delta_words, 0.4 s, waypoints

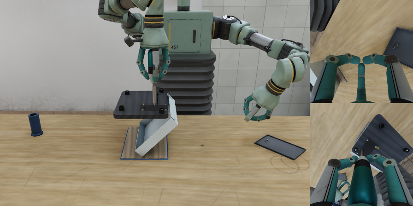R -4 226 801, 0 100 -2, -10 2 99, 23, tips 0 -17 146, 19 12 146, -16 9 146. L 350 423 900, -34 87 35, 92 38 -6, 8, tips 0 12 133, 10 -6 133, -11 -6 132. Base. Camera 515, 0 37 93, 100 1 0

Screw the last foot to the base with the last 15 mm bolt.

R left 2 down 10 near 2 cw 1 close 15t501527484i469480477m530483478 L right 25 down 15 near 11 tipnear 12 cw 14 tipright 3 open 1t500500500i500500500m500500500 B500499500
